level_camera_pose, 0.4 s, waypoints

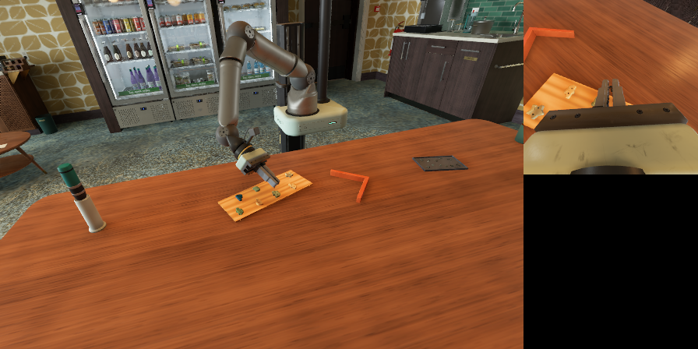R 5 448 676, 65 53 -55, -53 -21 -82, 6. Base. Camera 522, -4 53 85, 100 8 0
R501612419565553445447479418006 B500500500

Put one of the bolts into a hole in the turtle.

R480616413565538434429499430003
